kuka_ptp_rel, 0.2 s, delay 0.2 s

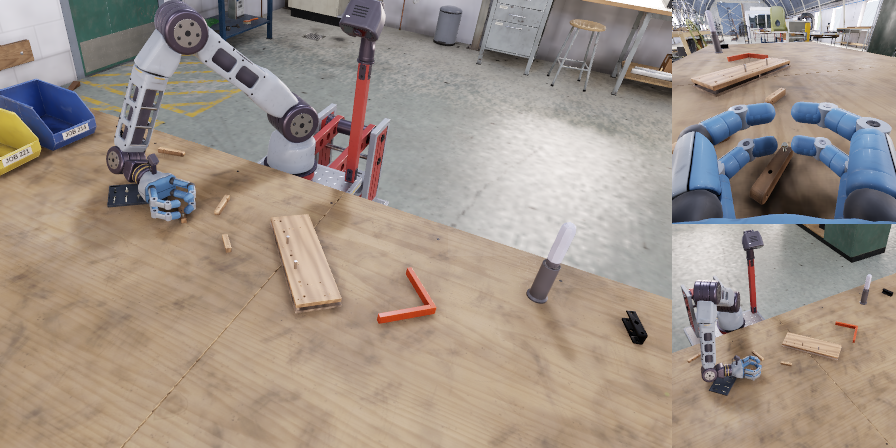R joints 34 43 115 70 90 -70, 796 -38 43, 26 96 -12, 97 -26 2, 13, tips 18 -15 130, 18 15 131, -18 14 131, -18 -15 131. Torso joints 201. Base. Camera 1561 660 764, -75 -29 -59, -42 90 9

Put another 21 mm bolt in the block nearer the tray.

PTP_REL {A1 0.00, A2 -1.31, A3 0.14, A4 0.02, A5 0.40, A6 1.09}
GRIP(13.1)
